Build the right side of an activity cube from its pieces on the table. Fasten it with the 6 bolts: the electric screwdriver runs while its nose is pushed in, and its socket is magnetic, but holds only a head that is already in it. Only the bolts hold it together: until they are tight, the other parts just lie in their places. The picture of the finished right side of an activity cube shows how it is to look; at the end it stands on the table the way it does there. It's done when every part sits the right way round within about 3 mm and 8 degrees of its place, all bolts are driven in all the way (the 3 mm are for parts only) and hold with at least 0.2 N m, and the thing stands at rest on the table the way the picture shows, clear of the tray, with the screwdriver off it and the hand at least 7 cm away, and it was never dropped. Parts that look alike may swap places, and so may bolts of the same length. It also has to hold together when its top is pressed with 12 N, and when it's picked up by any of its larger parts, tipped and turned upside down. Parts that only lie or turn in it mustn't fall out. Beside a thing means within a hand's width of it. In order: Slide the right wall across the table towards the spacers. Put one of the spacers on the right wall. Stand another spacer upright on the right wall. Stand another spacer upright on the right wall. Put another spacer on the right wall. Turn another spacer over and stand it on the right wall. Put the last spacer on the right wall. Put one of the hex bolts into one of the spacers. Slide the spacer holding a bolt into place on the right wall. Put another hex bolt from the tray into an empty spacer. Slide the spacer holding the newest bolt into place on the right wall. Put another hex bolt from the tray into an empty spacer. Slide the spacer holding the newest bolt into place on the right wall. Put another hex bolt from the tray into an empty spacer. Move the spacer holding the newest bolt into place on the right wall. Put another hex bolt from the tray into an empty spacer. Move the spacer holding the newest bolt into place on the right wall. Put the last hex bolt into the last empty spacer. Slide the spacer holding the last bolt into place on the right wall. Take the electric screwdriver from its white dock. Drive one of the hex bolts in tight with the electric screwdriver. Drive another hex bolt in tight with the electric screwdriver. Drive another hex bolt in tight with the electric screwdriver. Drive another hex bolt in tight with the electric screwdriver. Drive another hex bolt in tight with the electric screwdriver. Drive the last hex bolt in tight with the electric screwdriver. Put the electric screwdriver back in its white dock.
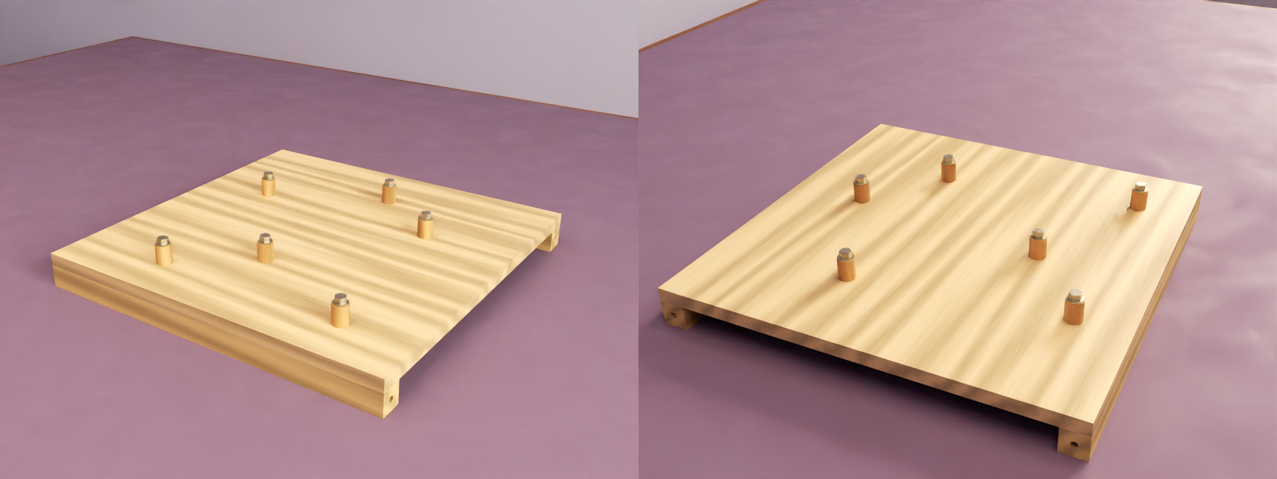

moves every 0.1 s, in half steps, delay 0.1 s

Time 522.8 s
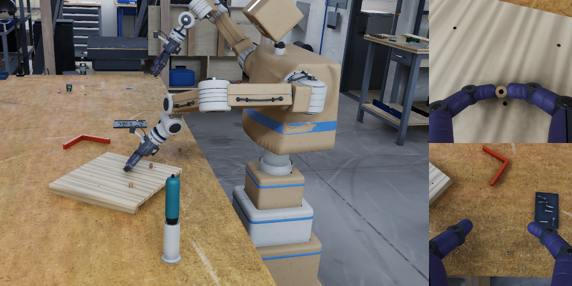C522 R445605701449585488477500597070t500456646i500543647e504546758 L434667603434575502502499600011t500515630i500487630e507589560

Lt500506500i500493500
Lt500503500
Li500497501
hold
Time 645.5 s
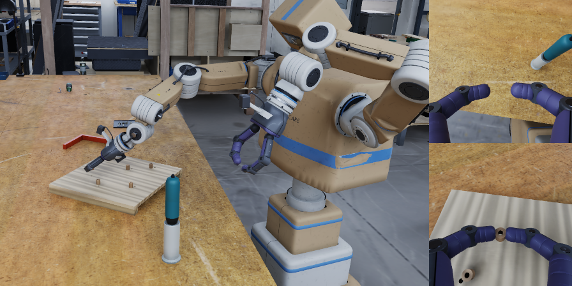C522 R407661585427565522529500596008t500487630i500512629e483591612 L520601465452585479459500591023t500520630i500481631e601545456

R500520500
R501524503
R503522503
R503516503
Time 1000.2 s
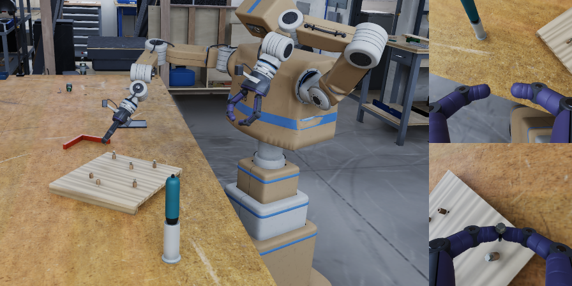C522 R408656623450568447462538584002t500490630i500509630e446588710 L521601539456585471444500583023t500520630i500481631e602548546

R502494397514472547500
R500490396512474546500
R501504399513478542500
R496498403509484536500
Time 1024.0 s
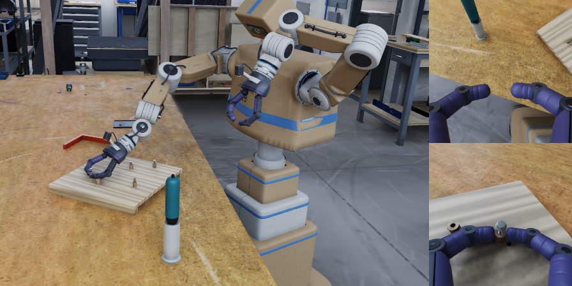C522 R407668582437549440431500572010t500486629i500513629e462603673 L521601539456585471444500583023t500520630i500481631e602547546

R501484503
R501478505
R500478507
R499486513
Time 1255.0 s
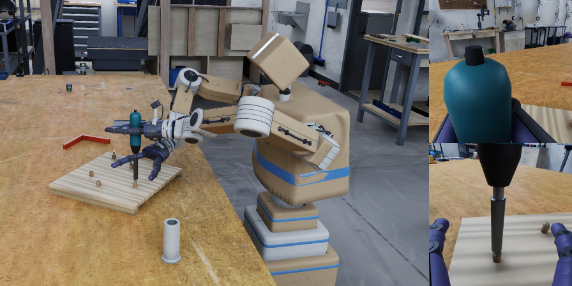C522 R445655570449520417415500552126t500425646i500574647e481609678 L433621576401505514514500599000t500478643i500470657e532591521

Lt502465466i498556482
Lt502465466i498556482
Lt502465466i498556482
Lt502465466i498556482
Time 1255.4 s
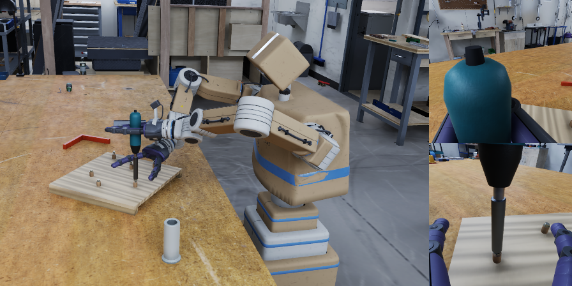C522 R445655570449520417415500552126t500425646i500574647e481609678 L433621576401505514514500599000t500478643i500470657e532591521

Lt502465466i498556482
Lt502465466i498556482
Lt502465466i498556482
Lt502465466i498556482
Lt502465466i498556482
Lt502465466i498556482
Lt502465466i498556482
Lt502465466i498556482
Lt502465466i498556482
Lt502465466i498556482
Lt502465466i498556482
Lt502465466i498556482
Lt502465466i498556482
Lt502465466i498556482
Lt502465466i498556482
Lt502465466i498556482
Lt502465466i498556482
Lt502465466i498556482
Lt502465466i498556482
Lt502465466i498556482
Lt502465466i498556482
Lt502465466i498556482
Lt502465466i498556482
Lt502465466i498556482
Lt502465466i498556482
Lt502465466i498556482
Lt502465466i498556482
Lt502465466i498556482
Lt502465466i498556482
Lt502465466i498556482
Lt502465466i498556482
Lt502465466i498556482
Lt502465466i498556482
Lt502465466i498556482
Lt502465466i498556482
Lt502465466i498556482
Lt502465466i498556482
Lt502465466i498556482
Lt502465466i498556482
Lt502465466i498556482
Lt502465466i498556482
Lt502465466i498556482
Lt502465466i498556482
Lt502465466i498556482
Lt502465466i498556482
Lt502465466i498556482
L502498500t502465466i498556482
L502500502t502465466i498556482
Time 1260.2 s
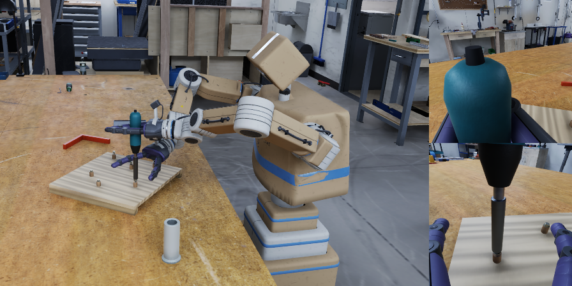C522 R445655570449520417415500552126t500425646i500574647e481609678 L433622576401505514514500599000t500478643i500470657e532591521

Lt502465466i498556482
Lt502465466i498556482
Lt502465466i498556482
Lt502465466i498556482
Lt502465466i498556482
Lt502465466i498556482
Lt502465466i498556482
Lt502465466i498556482
Lt502465466i498556482
Lt502465466i498556482
Lt502465466i498556482
Lt502465466i498556482
Lt502465466i498556482
Lt502465466i498556482
Lt502465466i498556482
Lt502465466i498556482
Lt502465466i498556482
Lt502465466i498556482
Lt502465466i498556482
Lt502465466i498556482
Lt502465466i498556482
Lt502465466i498556482
Lt502465466i498556482
Lt502465466i498556482
Lt502465466i498556482
Lt502465466i498556482
Lt502465466i498556482
Lt502465466i498556482
Lt502465466i498556482
Lt502465466i498556482
Lt502465466i498556482
Lt502465466i498556482
Lt502465466i498556482
Lt502465466i498556482
Lt502465466i498556482
Lt502465466i498556482
Lt502465466i498556482
Lt502465466i498556482
Lt502465466i498556482
Lt502465466i498556482
Lt502465466i498556482
Lt502465466i498556482
Lt502465466i498556482
Lt502465466i498556482
Lt502465466i498556482
Lt502465466i498556482
Lt502465466i498556482
Lt502465466i498556482
Lt502465466i498556482
Lt502465466i498556482
Lt502465466i497556482
Lt502465466i497556482
Lt502465466i497556482
Lt503465466i497556482
Lt503465466i497556482
Lt503465466i497556482
Lt503465466i497556482
Lt503465466i497556482
Lt503465466i497556482
Lt503465466i497556482
Lt503465466i497556482
Lt503465466i497556482
Lt503465466i497556482
Lt503465466i497556482
Lt503465466i497556482
Lt503465466i497556482
Lt503465466i497556482
Lt503465466i497556482
Lt503465466i497556482
Lt503465466i497556482
Lt503465466i497556482
Lt503465466i497556482
Lt503465466i497556482
Lt503465466i497556482
Lt503465466i497556482
Lt503465466i497556482
Lt503465466i497556482
L502494500t503465466i497556482
L500494500t503465466i497556482
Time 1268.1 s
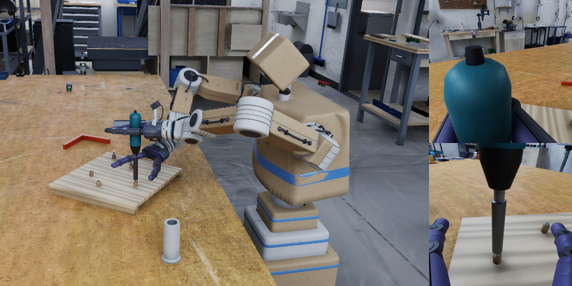C522 R445655570449520417415500552126t500425646i500574647e481609678 L433622576401505514514500599000t500478643i500470657e532591521

L498494498t503465466i497556482
Lt503465466i497556482
Lt503465466i497556482
Lt503465466i497556482
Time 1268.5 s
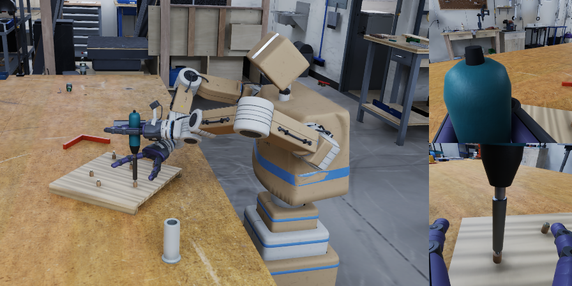C522 R445655570449520417415500552126t500425646i500574647e481609678 L433622576401505514514500599000t500478643i500470657e532591521

L502498502t503465466i497556482
Lt503465466i497556482
Lt503465466i497556482
L504498501t503465466i497556482
L504500501t503465466i497556482
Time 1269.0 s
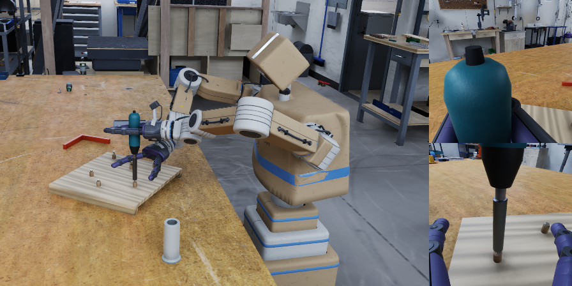C522 R445655570449520417415500552126t500425646i500574647e481609678 L433622576401505514514500599000t500478643i500470657e532591521

Lt503465466i497556482
Lt503465466i497556482
Lt503465466i497556482
Lt503465466i497556482
Lt503465466i497556482
L502496502t503465466i497556482
Lt503465466i497556482
Lt503465466i497556482
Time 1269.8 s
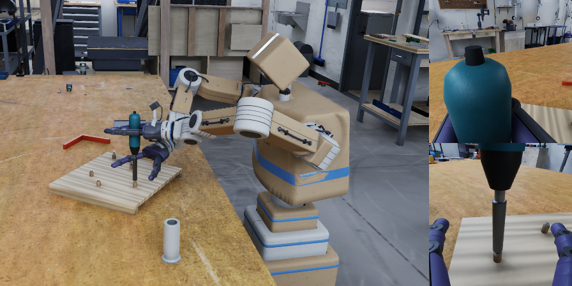C522 R445655570449520417415500552126t500425646i500574647e481609678 L433622576401505514514500599000t500478643i500470657e532591521

Lt503465466i497556482
Lt503465466i497556482
Lt503465466i497556482
Lt503465466i497556482
Lt503465466i497556482
Lt503465466i497556482
Lt503465466i497556482
Lt503465466i497556482
Lt503465466i497556482
Lt503465466i497556482
Lt503465466i497556482
Lt503465466i497556482
Lt503465466i497556482
Lt503465466i497556482
Lt503465466i497556482
Lt503465466i497556482
Lt503465466i497556482
Lt503465466i497556482
Lt503465466i497556482
Lt503465466i497556482
Lt503465466i497556482
Lt503465466i497556482
Lt503465466i497556482
Lt503465466i497556482
Lt503465466i497556482
Lt503465466i497556482
Lt503465466i497556482
L502500500t503465466i497556482
L502504500t503465466i497556482
L502508500t503465466i497556482
L502510502t503465466i497556482
Lt503465466i497556482
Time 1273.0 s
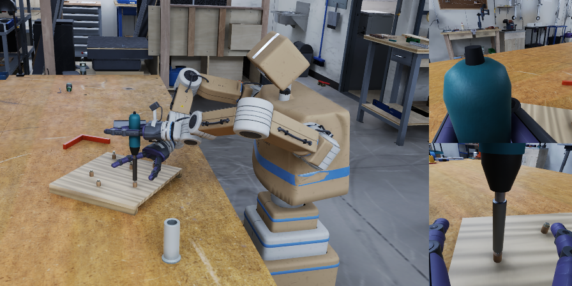C522 R445655570449520417415500552126t500425646i500574647e481609678 L433623576401506514514500599000t500478643i500470657e531592521

Lt503465466i497556482
Lt503465466i497556482
L502506502t503465466i497556482
Lt503465466i497556482
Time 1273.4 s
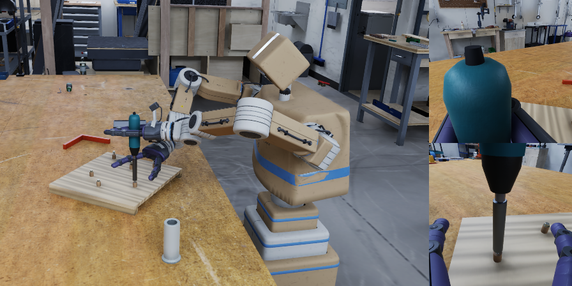C522 R445655570449520417415500552126t500425646i500574647e481609678 L433623576401506514514500599000t500478643i500470657e531592521

L504506503t503465466i497556482
Lt503465466i497556482
Lt503465466i497556482
L502506500t503465466i497556482
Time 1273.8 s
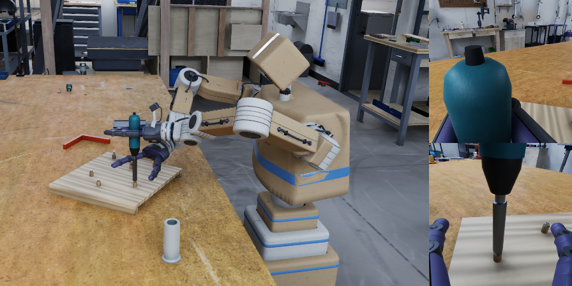C522 R445655570449520417415500552126t500425646i500574647e481609678 L433624576401506514514500599000t500478643i500470657e531592521

Lt503465466i497556482
L504506503t503465466i497556482
L504506503t503465466i497556482
Lt503465466i497556482
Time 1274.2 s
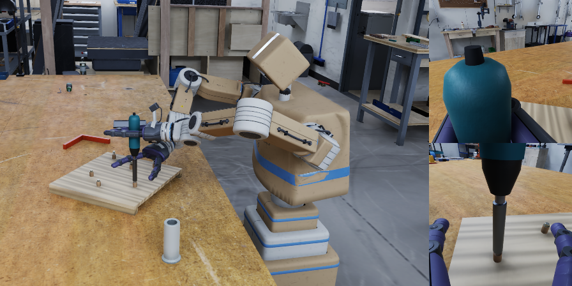C522 R445655570449520417415500552126t500425646i500574647e481609678 L433624576401506514514500599000t500478643i500470657e531592521

Lt503465466i497556482
Lt503465466i497556482
L504506501t503465466i497556482
Lt503465466i497556482
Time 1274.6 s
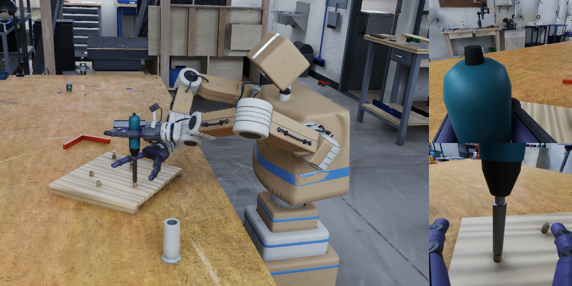C522 R445655570449520417415500552126t500425646i500574647e481609678 L433624576401506514514500599000t500478643i500470657e531592521

L504506503t503465466i497556482
L502506502t503465466i497556482
Lt503465466i497556482
Lt503465466i497556482
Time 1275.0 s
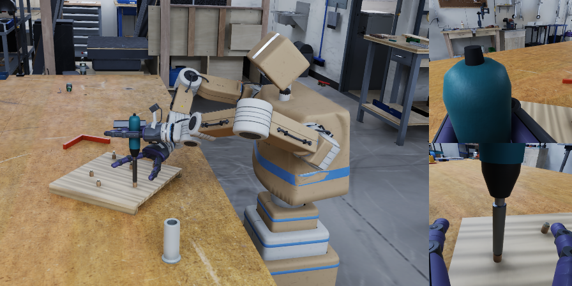C522 R445655570449520417415500552126t500425646i500574647e481609678 L433624576401506514514500599000t500478643i500470657e531592521

L504506503t503465466i497556482
Lt503465466i497556482
Lt503465466i497556482
Lt503465466i497556482
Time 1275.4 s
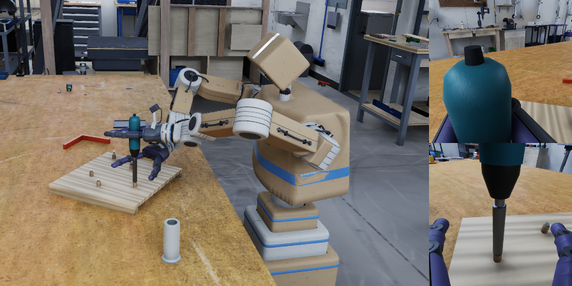C522 R445655570449520417415500552126t500425646i500574647e481609678 L433625576401506514514500599000t500478643i500470657e531592521

L502506502t503465466i497556482
Lt503465466i497556482
Lt503465466i497556482
Lt503465466i497556482
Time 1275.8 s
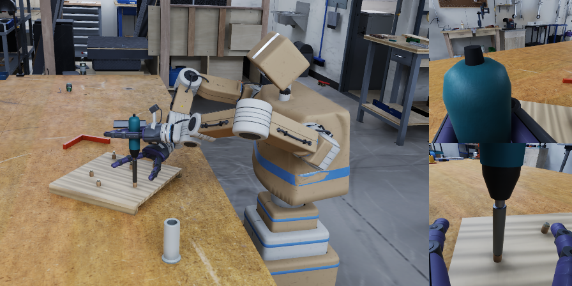C522 R445655570449520417415500552126t500425646i500574647e481609678 L433625576401506514514500599000t500478643i500470657e531593521

L504506503t503465466i497556482
Lt503465466i497555482
Lt503465466i497556482
Lt503465466i497556482
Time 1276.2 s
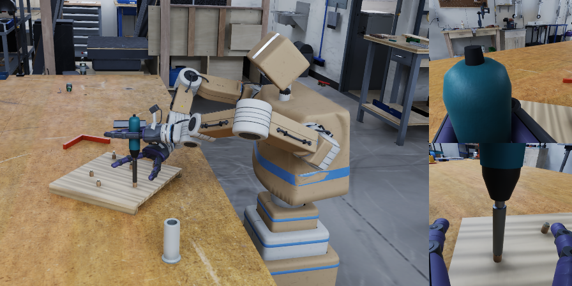C522 R445655570449520417415500552126t500425646i500574647e481609678 L433625576401507514514500599000t500478643i500470657e531593521

Lt503465466i497555482
Lt503465466i497555482
Lt503465466i497555482
L504500503t503465466i497555483
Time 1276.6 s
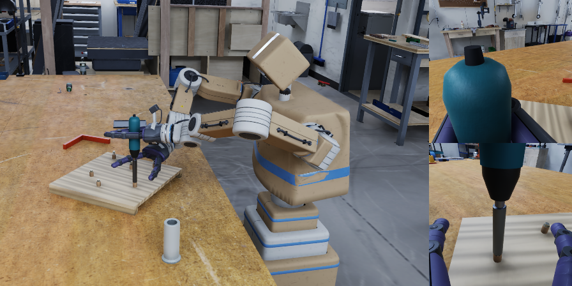C522 R445655570449520417415500552126t500425646i500574647e481609678 L433625576401507514514500599000t500478643i500471657e531593521

L504496503t503465466i497555483
L504494503t503465466i497555483
L504494503t503465466i497555483
Lt503465466i497556483
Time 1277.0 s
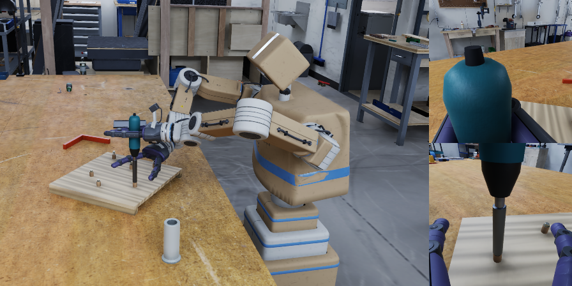C522 R445655570449520417415500552126t500425646i500574647e481609678 L433624576401506514514500599000t500478643i500470657e531592521

Lt503465466i497556482
Lt503465466i497556482
Lt503465466i497556482
Lt503465466i497556482
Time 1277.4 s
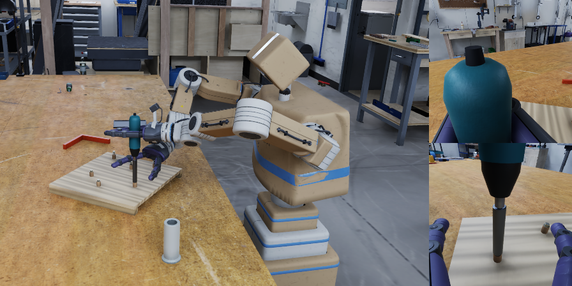C522 R445655570449520417415500552126t500425646i500574647e481609678 L433624576401506514514500599000t500478643i500470657e531592521

Lt503465466i497556482
L502496500t503465466i497556482
Lt503465466i497556482
Lt503465466i497556482
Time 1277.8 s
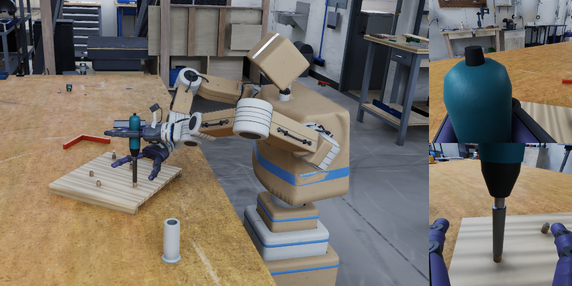C522 R445655570449520417415500552126t500425646i500574647e481609678 L433624576401506514514500599000t500478643i500470657e531592521

Lt503465466i497556482
Lt503465466i497556482
Lt503465466i497556482
Lt503465466i497556482
Lt503465466i497556482
Lt503465466i497556482
Lt503465466i497556482
Lt503465466i497556482
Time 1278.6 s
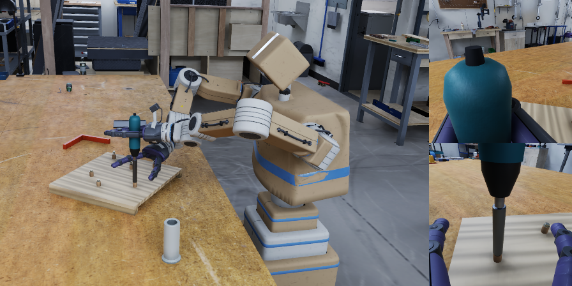C522 R445655570449520417415500552126t500425646i500574647e481609678 L433624576401506514514500599000t500478643i500470657e531592521

Lt503465466i497556482
Lt503465466i497556482
Lt503465466i497556482
Lt503465466i497556482
Lt503465466i497556482
Lt503465466i497556482
Lt503465466i497556482
Lt503465466i497556482
Lt503465466i497556482
Lt503465466i497556482
Lt503465466i497556482
Lt503465466i497556482
Lt503465466i497556482
Lt503465466i497556482
Lt503465466i497556482
Lt503465466i497556482
Lt503465466i497556482
Lt503465466i497556482
Lt503465466i497556482
L502494502t503465466i497556482
L502490502t503465466i497556482
L502482502t503465466i497556482
L504474501t503465466i497556482
L504466501t503465466i497556481e506484503
L502460502t503465466i497556481
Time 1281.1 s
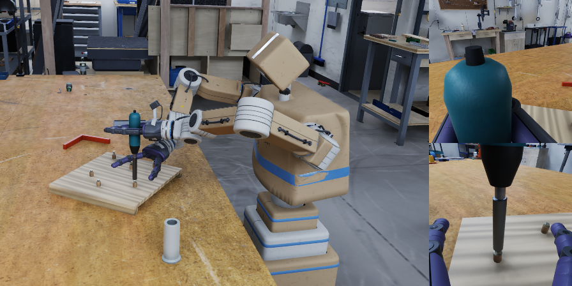C522 R445655570449520417415500552126t500425646i500574647e481609678 L433620576401505514514500599000t500478643i500470657e532590521

L502464502t503465466i497556481
L502474502t503465466i497556482
L502482500t503465466i497556482
Lt503465466i497556482
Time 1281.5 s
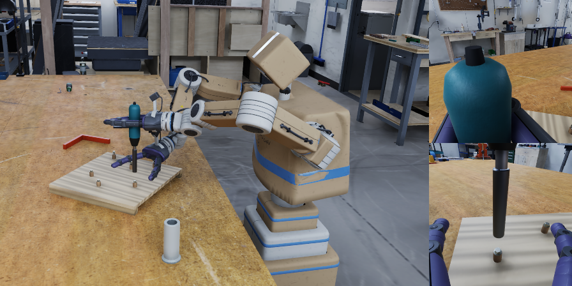C522 R445655570449520417415500552126t500425646i500574647e481609678 L433615576401505514514500599000t500478643i500470657e534588521

L504496503t503465466i497556482
L504496503t503465466i497556482
Lt503465466i497556482
Lt503465466i497556482
Lt503465466i497556482
Lt503465466i497556482
Lt503465466i497556482
Lt503465466i497556482
Lt503465466i497556482
Lt503465466i497556482
Lt503465466i497556482
Lt503465466i497556482
Lt503465466i497556482
Lt503465466i497556482
Lt503465466i497556482
Lt503465466i497556482
Lt503465466i497556482
Lt503465466i497556482
Lt503465466i497556482
Lt503465466i497556482
Lt503465466i497555482
Lt503465466i497555482
Lt503465466i497555482
Lt503465466i497555483
Lt503465466i497555483
Lt503465466i497555483
Lt503465466i497555483
Lt503465466i497555483
Lt503465466i497556483
Lt503465466i497556483
Lt503465466i497556483
Lt503465466i497556482
Lt503465466i497556482
Lt503465466i497556482
Lt503465466i497556482
Lt503465466i497556482
Lt503465466i497556482
Lt503465466i497556482
Lt503465466i497556482
Lt503465466i497556482
Lt503465466i497556482
Lt503465466i497556482
Lt503465466i497556481
Lt503465466i497556481
Lt503465466i497556481
Lt503465466i497556482
Lt503465466i497556482
Lt503465466i497556482
Lt503465466i497556482
Lt503465466i497556482
Lt503465466i497556482
Lt503465466i497556482
Lt503465466i497556482
Lt503465466i497556482
Lt503465466i497556482
Lt503465466i497556482
Lt503465466i497556482
Lt503465466i497556482
Lt503465466i497556482
Lt503465466i497556482
Lt503465466i497556482
Lt503465466i497556482
R503498505 L503496505t503465466i497556482
R506498513500504500500 L505496515500504500500t503465466i497556482
R509496528500508500500 L509496530500506500500t503465466i497556482
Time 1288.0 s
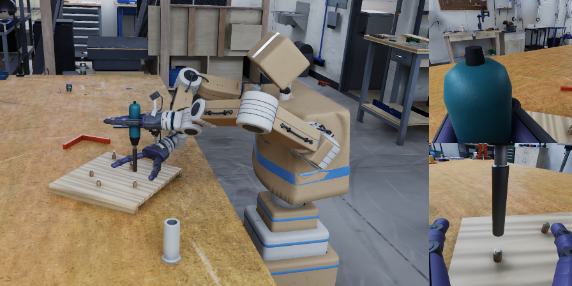C522 R446655570449520417415500553126t500425646i500574647e481608679 L433615576401505514514500599000t500478643i500470657e534588521

R513496549500512500500 L514496554498510498500t503465466i497556482
R520496567500516500500 L521494575498514498500t503465466i497556482
R524498582500520500500e499484538 L524492590500518498500t503465466i497556482e483494536
R525498586500524500500 L524494592500520498500t503465466i497556482
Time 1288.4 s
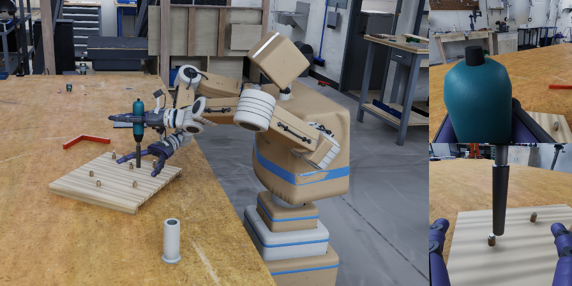C522 R448655581441520422420500560126t500425646i500574647e481605686 L436614588403506522522500597000t500478643i500470657e531587527

R526498588500524500500 L524494592500520498500t503465466i497556482
R527496586500524500500 L526496590500520498500t503465466i497556482
R524498580500522500500 L527496584500518498500t503465466i497556482
R520500567500518500500 L525498574500516500500t503465466i497556482
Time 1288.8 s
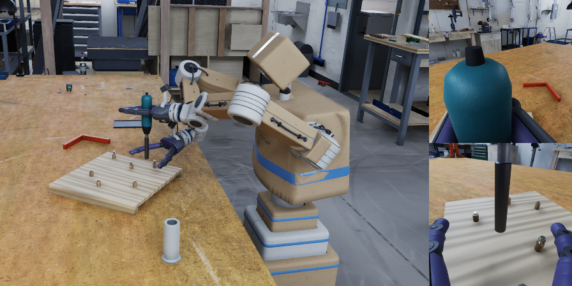C522 R453655600429521432431501572126t500425646i500574647e480604695 L441614607407506536536499593000t500478643i500470657e528586534

R515500550500514500500e493534535 L518498554500512500500t503465466i497556482e491498529
R511498530500510502500e493540527 L511496530t503465466i497556482
R505498515e495526515 L508494514498504498500t503465466i497556482
Re499508504 Lt503465466i497556482
